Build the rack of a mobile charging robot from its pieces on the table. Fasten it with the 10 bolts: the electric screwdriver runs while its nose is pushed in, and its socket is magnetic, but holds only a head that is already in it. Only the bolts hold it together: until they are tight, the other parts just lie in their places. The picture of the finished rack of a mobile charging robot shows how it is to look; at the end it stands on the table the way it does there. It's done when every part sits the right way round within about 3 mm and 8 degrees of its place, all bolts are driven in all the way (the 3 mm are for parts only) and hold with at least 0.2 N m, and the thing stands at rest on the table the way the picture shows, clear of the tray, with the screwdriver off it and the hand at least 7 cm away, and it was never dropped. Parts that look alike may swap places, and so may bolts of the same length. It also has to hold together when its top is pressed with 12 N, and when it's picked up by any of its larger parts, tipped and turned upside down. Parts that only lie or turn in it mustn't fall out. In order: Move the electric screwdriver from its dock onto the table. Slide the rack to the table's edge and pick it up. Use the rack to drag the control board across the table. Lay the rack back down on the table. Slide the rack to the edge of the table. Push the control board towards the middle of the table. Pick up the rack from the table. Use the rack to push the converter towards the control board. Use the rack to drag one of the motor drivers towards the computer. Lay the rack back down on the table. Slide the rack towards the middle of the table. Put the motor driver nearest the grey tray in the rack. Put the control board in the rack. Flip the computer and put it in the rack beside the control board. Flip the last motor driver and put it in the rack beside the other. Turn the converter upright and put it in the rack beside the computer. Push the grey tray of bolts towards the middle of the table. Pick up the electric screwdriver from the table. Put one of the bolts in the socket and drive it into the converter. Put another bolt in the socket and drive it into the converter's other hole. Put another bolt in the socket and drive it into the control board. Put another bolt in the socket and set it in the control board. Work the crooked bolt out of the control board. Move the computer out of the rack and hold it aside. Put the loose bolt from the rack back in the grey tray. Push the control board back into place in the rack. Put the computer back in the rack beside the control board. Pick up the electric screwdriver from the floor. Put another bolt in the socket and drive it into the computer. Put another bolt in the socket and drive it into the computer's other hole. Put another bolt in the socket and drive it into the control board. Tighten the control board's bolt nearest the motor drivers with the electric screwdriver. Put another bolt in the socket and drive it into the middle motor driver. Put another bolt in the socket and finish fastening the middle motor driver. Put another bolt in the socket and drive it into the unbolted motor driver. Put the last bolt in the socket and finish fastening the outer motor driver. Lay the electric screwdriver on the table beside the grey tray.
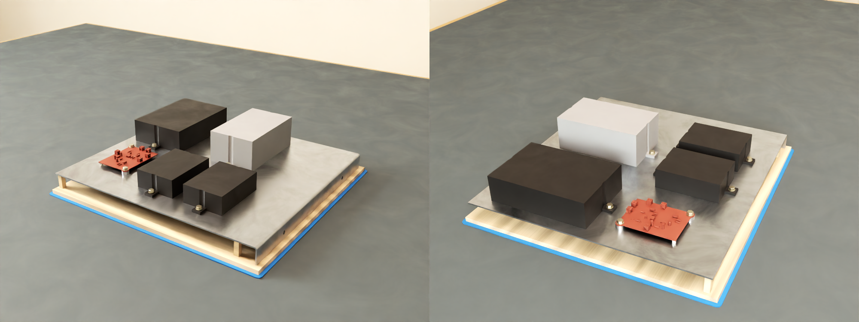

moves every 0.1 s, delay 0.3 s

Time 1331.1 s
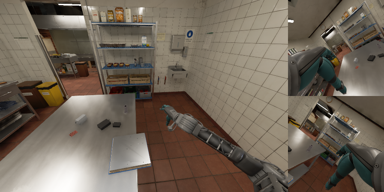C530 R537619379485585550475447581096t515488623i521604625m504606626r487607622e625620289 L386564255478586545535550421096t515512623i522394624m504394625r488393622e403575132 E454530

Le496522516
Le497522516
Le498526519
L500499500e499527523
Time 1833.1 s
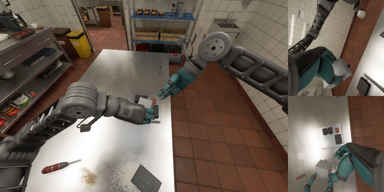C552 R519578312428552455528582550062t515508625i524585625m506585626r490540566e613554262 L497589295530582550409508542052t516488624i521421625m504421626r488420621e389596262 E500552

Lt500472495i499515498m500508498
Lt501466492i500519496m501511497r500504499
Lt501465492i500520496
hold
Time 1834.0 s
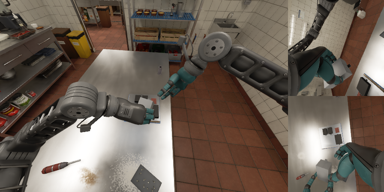C552 R519578312428552455528582550062t515508625i524585625m506585626r490540566e613554262 L497589295530582550409508542052t515488625i521421625m504421625r488420621e389596262 E500552

Lt500476496
Li500513498
hold
Lt500472495i499515498m500509498r500503500
Lt500469494i499517497m500510498
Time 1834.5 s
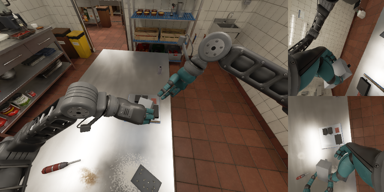C552 R519578312428552455528582550062t515508625i524585625m506585626r490540566e613554262 L497589295530582550409508542052t515488624i521421625m504421626r488420622e389596262 E500552

hold
Lr500504499
Lt500470494
hold
Lt500471494i500516497r501503500
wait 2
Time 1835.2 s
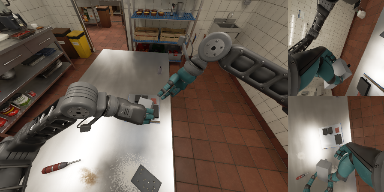C552 R519578312428552455528582550062t515508625i524585625m506585626r490540566e613554262 L497589295530582550409508542052t515488624i521421625m504421626r487421622e389596262 E500552

Lm501509498
hold
Lt500472495
hold
hold
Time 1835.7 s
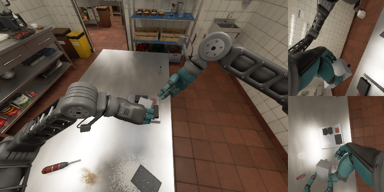C552 R519578312428552455528582550062t515508625i524585625m506585626r490540566e613554262 L497589295530582550409508542052t515488624i521421625m504421626r488420622e389596262 E500552

Li499515498
hold
hold
Lr500503499
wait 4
Lt501473495
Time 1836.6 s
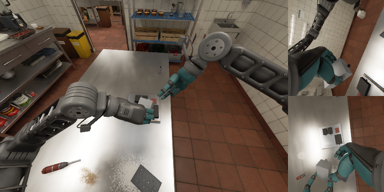C552 R519578312428552455528582550062t515508625i524585625m506585626r490540566e613554262 L497589295530582550409508542052t515488624i521421625m505421626r488420622e389596262 E500552

hold
Lr500502500
Lt500472494m500509497
hold
Lt500471494i500516497r500503500
Li500517497
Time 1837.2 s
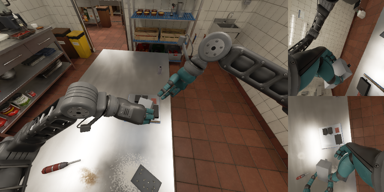C552 R519578312428552455528582550062t515508625i524585625m506585626r490540566e613554262 L497589295530582550409508542052t516488624i521421625m505421626r488420622e389596262 E500552

hold
Lt500472495
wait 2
Lt500473495i499516498
Li499515498
hold
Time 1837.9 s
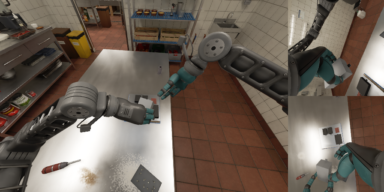C552 R519578312428552455528582550062t515508625i524585625m506585626r490540566e613554262 L497589295530582550409508542052t516488624i521421625m504421625r488420622e389596262 E500552

Lt500472495
hold
Li500516498
Li500516497
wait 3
Lt500470494
hold
hold
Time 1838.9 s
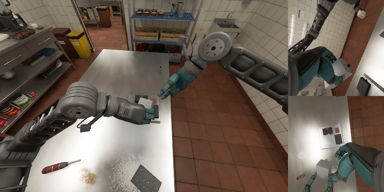C552 R519578312428552455528582550062t515508625i524585625m506585626r490540566e613554262 L497589295530582550409508542052t516488624i521421625m504421625r488420622e389596262 E500552

Lt500471494
hold
hold
E506507
E515516
E519521
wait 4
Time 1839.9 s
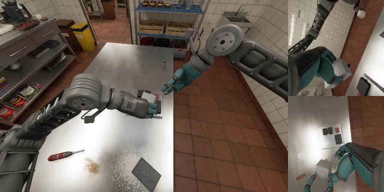C555 R522577311426552458530582548062t515508625i524585625m506585626r490540566e614553258 L500589296532582548411508545052t516488624i521421625m504421625r488420622e390595267 E503556

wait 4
Lt499472495
hold
hold
Lm500509498
Lt500472495
Lt500471495
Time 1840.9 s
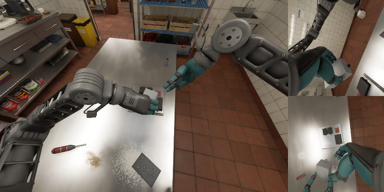C557 R524576311425552460532582548062t515508625i524585625m506585626r490540566e615553255 L502588296533582547413508548052t515488624i521421625m504421625r488420622e391594270 E504557

hold
Lt500470494
hold
Lt501469494i499517498m500510498
Lt501468493i499517497
hold
Lt501470494
Li500517497
R502500501502500499500 L500502502499500500500t500471494i500516497
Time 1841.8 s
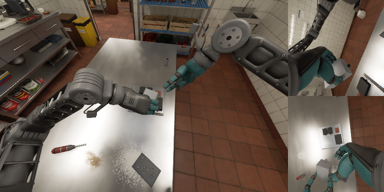C557 R524576311425552460532582548062t515508625i524585625m506585626r490540566e615553255 L502588296533582547413508548052t515488625i521421625m504421625r488420622e391594270 E504557

R504501502504498498500 L500506505498499500500t500472495
R508502504508496496500 L500512509498498501500m500509498
R511503505511494495500 L500516513497497502500
R513504506514492494500 L500521517496497503500
R514504506515492493500 L500524520496496503500
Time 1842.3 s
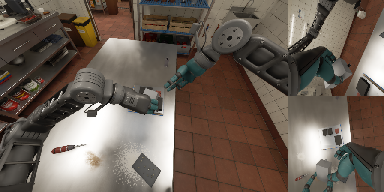C557 R525576312426554461532580550062t515508625i524585625m506585626r490540566e615552255 L502589297533582546412509547052t515488624i521421625m504421626r488420622e392595270 E504557

R515504506515492492500 L500526521496495503500
R514504506515492492500e508497490 L499527521495495503500
R514505507515492493500 L499527521495495503500t500471494
R515504507515492493500 L499527522495495503500
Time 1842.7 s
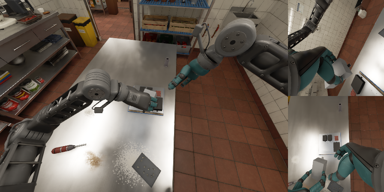C557 R530579314435567465533567567062t515508625i524585625m506585626r490540566e618552252 L502598304528586543410508543052t515488625i521421625m504421626r488420622e393597270 E504557

R515505506515492493500 L500526522495495502500
R515505506515491493500 L500526522495496502500m501510497
R515506506515492492500 L500526522495496503500
R515505506515492492500 L500526522495495503500
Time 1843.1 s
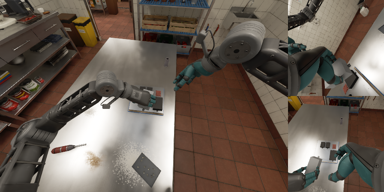C557 R533578318447580473530547583062t515508625i524585625m506585626r490540566e617550249 L497607313521590538407507535052t515488624i521421625m504421626r488420622e391598271 E504557

R514505505516492493500 L500526522496495503500
R515505505516492493500 L500527522496495503500
R515506505515492493500 L500526522495495503500
R515505505515491493500e511504483 L499526523495495503500t501471494
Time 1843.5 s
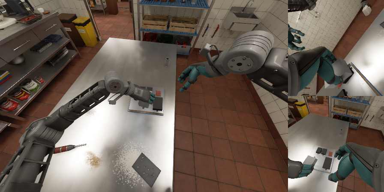C557 R539581321458590486523525594062t515508625i524585625m506585626r490540566e621552245 L497618322515593532404506529052t515488624i521421625m504421625r488420622e395600272 E504557

R515505505515491493500 L499526522495495503500
R515505505515492493500 L499527521496496503500
R515507505515492493500 L500527518496496503500
R515507505515492493500 L500524515496496503500
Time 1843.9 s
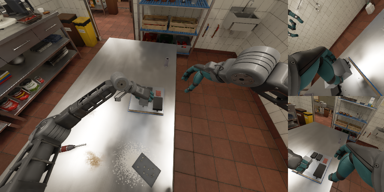C557 R546583323469595502512502599062t515508625i524585625m506585626r490540566e626554238 L496630331509596526402503522052t515488624i521421625m505421625r488420622e400602274 E504557

R516507506515492493500 L500522511497497502500
R516507505515492493500 L500520508
R515507505516492493500 L500519504
R515507505515492493500 L499518503
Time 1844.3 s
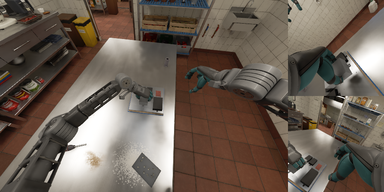C557 R557588326477595519500480598062t515508625i524585625m506585626r490540566e634560230 L500644338504598520401500516052t515488624i521421625m505421625r488420622e411606275 E504557

R514506504514493493500 L499519502
R512505503511494494500 L500518501e500504499
R509503502508495496500 L500516500
R505502502505497498500 L500512501
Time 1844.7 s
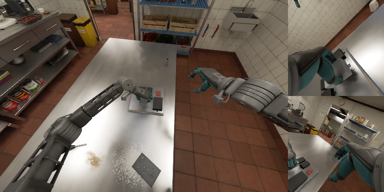C557 R563591328484591538486460591062t515508625i524585625m506585626r490540566e637565222 L500652340503598519401500515052t515488624i521421625m505421625r488420622e414609275 E504557

R503500502 L500507501
hold
hold
hold
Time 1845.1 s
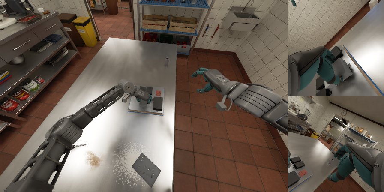C557 R563590330487587548476451584062t515508625i524585625m506585626r490540566e635564218 L496656341503598519401500515052t515488624i521421625m505421625r488420622e410608274 E504557

Lm500509498
hold
hold
Lt501472495
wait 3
Lt501473495i499515498
hold
Lt501472495
hold
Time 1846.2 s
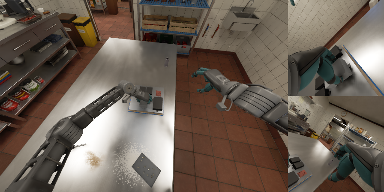C557 R563590331487587548476450583062t515508625i524585625m506585626r490540566e635564218 L496657341503598519401500515052t516488624i521421625m504421625r488420622e410608274 E504557

Li500516497
hold
Lt501471494
Lt501472495
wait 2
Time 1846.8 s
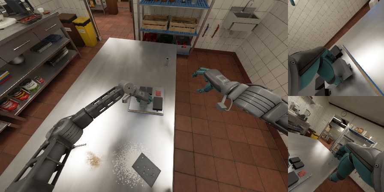C557 R563590331487587548476450583062t515508625i524585625m506585626r490540566e635564218 L496657341503598519401500515052t516488624i521421625m504421625r488420622e410608274 E504557

hold
Lt501471495
hold
Lt501471494
Lt501470494i500517497m500510497
Lt501469493
Lt501468493
Lt501469493
hold
Lt501470494i499517497
Lt501471494
Lt500472495i499516498
Lt500473495i500515498m500509498
Lt500474496
hold
Lt500475496i499514498
Lt500473495i499515498
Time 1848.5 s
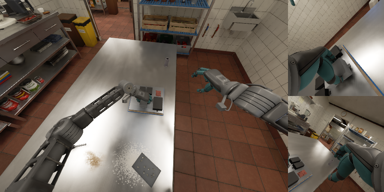C557 R563590331487587548476450583062t515508625i524585625m506585626r490540566e635564218 L496657341503598519401500515052t516488624i521421625m504421625r488420622e410608274 E504557

Lt501470494i500516497
Lt501468493i500518497m500510497r500503499
Lt501467493
hold
Lt501468493r500503500
hold
Lt501469494
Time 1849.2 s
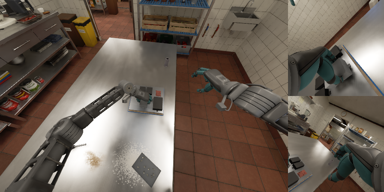C557 R563590331487587548476450583062t515508625i524585625m506585626r490540566e635564218 L496657341503598519401500515052t516488625i521421625m504421625r488421622e410608274 E504557

hold
Lt500470494i500517497
Lt500471494i500516497
Lt500472495m501509498
Lt500473495i499515498
hold
Lt500472495
Lt500471494i500516497
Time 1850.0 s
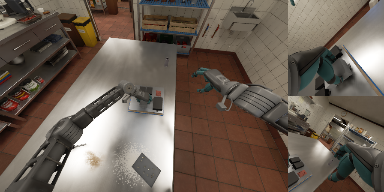C557 R563590331487587548476450583062t515508625i524585625m506585626r490540566e635564218 L496657341503598519401500515052t515488625i521421625m504421625r488421622e410608274 E504557

Lt500470494i500517497
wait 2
Lt500471494
L501503500502500500500
L501506500504499500500
L501508500
L500506500502500500500
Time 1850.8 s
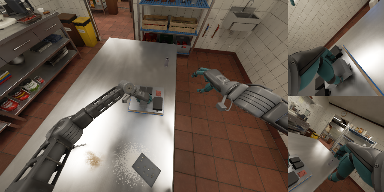C557 R563590331487587548476450583062t515508625i524585625m506585626r490540566e635564218 L496657341503598519401500515052t515488625i521421625m504421625r488421622e410608274 E504557

R500500500 L500503501
hold
hold
hold
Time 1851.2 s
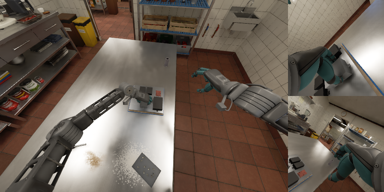C557 R563590331487587548476450583062t515508625i524585625m506585626r490540566e635564218 L496660341503597523401499514052t515488625i521421625m504421625r488420622e410609273 E504557

L500499500
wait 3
L500500500
L500501500t501471494
L500503500
L500504500
L500505500i500516497
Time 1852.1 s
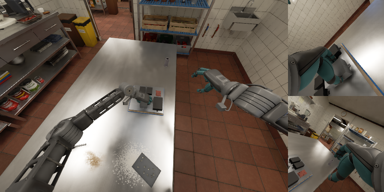C557 R563590331487587548476450583062t515508625i524585625m506585626r490540566e635564218 L496660341503597523401499514052t515488625i521421625m504421625r488420622e410610273 E504557

L500506500
R500500500
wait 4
Le505509495
Lm500509498
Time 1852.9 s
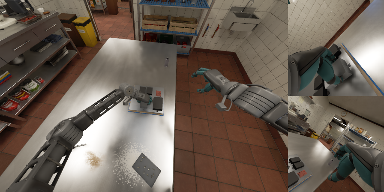C557 R563590331487587548476450583062t515508625i524585625m506585626r490540566e635564218 L496661341503597523401499514052t515489624i521422625m504421625r488421622e410610273 E504557

hold
hold
hold
hold
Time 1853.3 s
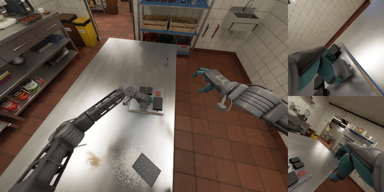C557 R567592330487587548476450583062t515508625i524585625m506585626r490540566e639567217 L501663341503597523401500515052t515489624i521422625m504421625r488421622e415614271 E504557

hold
hold
hold
hold
hold
hold
Lr501503500
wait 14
Lr500503500
hold
hold
Lt501471495
hold
hold
hold
Lt502470494
hold
Lt502469494
Lt502468493i499517497
hold
Lt502468494
hold
Lt502469494
Li500516498
Lt501470494
Lt501471495i499515498
hold
Lt501472495m500508498
Li500515498
hold
Lt502471494
Lt501470494i500516497m500509498
hold
hold
hold
hold
hold
hold
Lt501472495i499514498m500508498r500503499
Lt500487499i500506499m500504499r500501500
Lt500501500i500499500m500499500r500499500
Lt500503500i500497500m500497500r500497500
Lt500504500i500496500m500495500r500495500
Lt500509500i500489500m500489500r500489500
Lt500507500m500491500
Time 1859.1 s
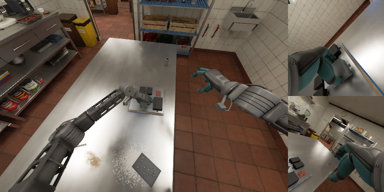C557 R567592330487587548476450583062t515508625i524585625m506585626r490540566e639567217 L501663341503597523401499515055t515491624i521420625m504420625r488420622e415614271 E504557

Lt500503500i500494500
L500500500
L500492500
L500481500t500499500
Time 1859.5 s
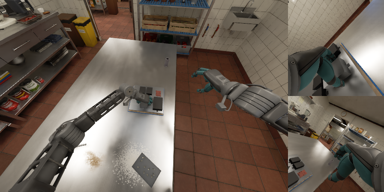C557 R567592330487587548476450583062t515508625i524585625m506585626r490540566e639567217 L500664341503597523401499515073t515498624i521410625m504410625r488410622e415614271 E504557

L498471500
L497467500
L494466500500498499500
L490467500500494497500
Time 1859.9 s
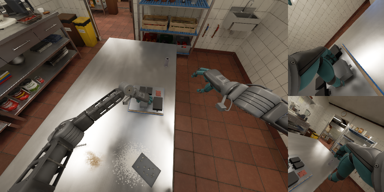C557 R567592330487587548476450583062t515508625i524585625m506585626r490540566e639567217 L500659341503597523401499515073t515497624i521410625m504409625r488409622e415613272 E504557

L484468499500490495500
L479470498500486492500
L475472498501483491500
L473473498501482491500
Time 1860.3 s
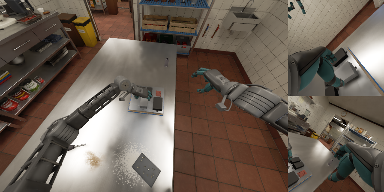C557 R567592330487587548476450583062t515508625i524585625m506585626r490540566e639567217 L497645341504597524400502509072t515497624i521410625m504409625r488409622e410610273 E504557

L473473499501483491500
L473473499501483491500e470494482
L473473499501483491500
L472473499501482491500
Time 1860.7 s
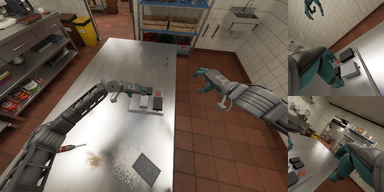C557 R567592330487587548476450583062t515508625i524585625m506585626r490540566e639567217 L487634340510596526402514486072t515497624i521410625m504409625r488409622e398609267 E504557

L473473498500482491500
L473473497500483491500
L473473498501483491500
L473473498501483491500
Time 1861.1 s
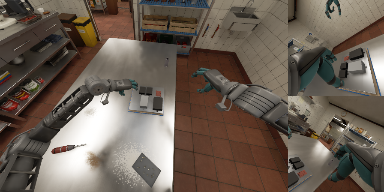C557 R567592330487587548476450583062t515508625i524585625m506585626r490540566e639567217 L476622340515594531411527462072t515497624i521410625m504409625r488409622e386607259 E504557

L473473498501483491500
L473473498501482492500
L473473498501482492500
L473473498501483491500
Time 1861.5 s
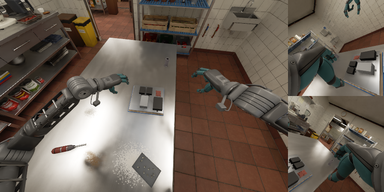C557 R567592330487587548476450583062t515508625i524585625m506585626r490540566e639567217 L465611339519591536427538443072t515497624i521410625m504409625r488409622e377604251 E504557

L474475498501484491500
L476476499500485492500
L482482499500488494500
L489488500500492497500
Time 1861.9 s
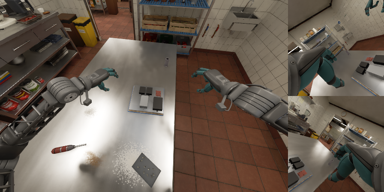C557 R567592330487587548476450583062t515508625i524585625m506585626r490540566e639567217 L454599338521588542449546428072t515497624i521410625m504409625r488409622e370600244 E504557

L495495499500496499500
L498498500
hold
hold
